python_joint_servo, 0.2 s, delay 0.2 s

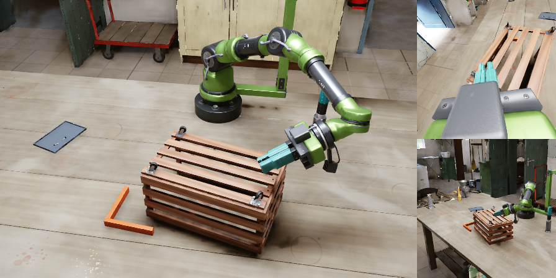R joints -50 58 -26 50 -77 111 70, 523 181 216, 34 -85 -41, -93 -37 -1, 6. Camera 1207 175 805, -78 -14 -61, -17 99 -1
arm.servo_j([-0.873, 1.021, -0.460, 0.868, -1.351, 1.941, 1.230])
arm.gripper.move(0.006)

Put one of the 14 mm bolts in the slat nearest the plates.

arm.servo_j([-0.857, 1.208, -0.496, 0.653, -1.379, 2.024, 1.165])
arm.gripper.move(0.004)
